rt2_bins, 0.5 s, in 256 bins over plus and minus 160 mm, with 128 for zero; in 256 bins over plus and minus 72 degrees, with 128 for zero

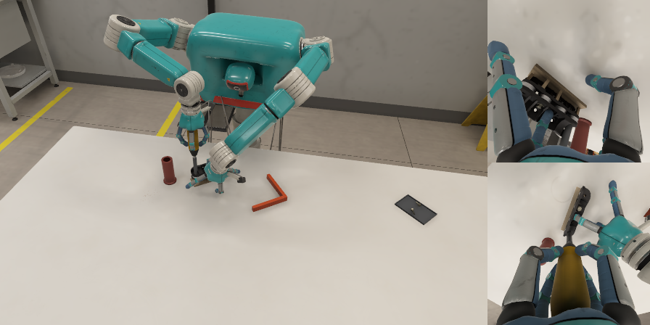R 439 -65 941, 0 -2 -100, 95 32 -1, 29, tips 0 -20 123, 22 0 122, 0 23 123, -21 0 122. L 441 0 793, -35 -32 -88, 66 58 -47, 73, tips 0 41 121, 95 0 109, 0 -46 121, -96 0 108. Base. Camera 1302 339 1649, -74 -20 -64, -27 96 2

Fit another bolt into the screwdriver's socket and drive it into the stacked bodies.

0 128 128 134 128 128 132 227 128 128 128 128 128 128 128 128 128 127 128 128 128 128 128 128 128 128 136 128 128 128 128 128 128 128 132 127 128 128 128 128 128 128
